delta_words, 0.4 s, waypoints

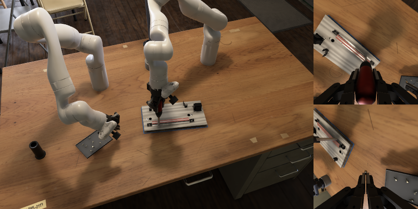R -189 1014 701, 32 86 40, -65 51 -57, 2. L 8 939 764, 1 100 -1, -66 0 -75, 32. Camera 1109, 0 77 63, 100 0 0

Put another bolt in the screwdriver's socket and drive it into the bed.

R right 27 up 3 away 1 tipnear 1 ccw 12 tipright 13 close 2 L down 6 tipaway 0 close 32
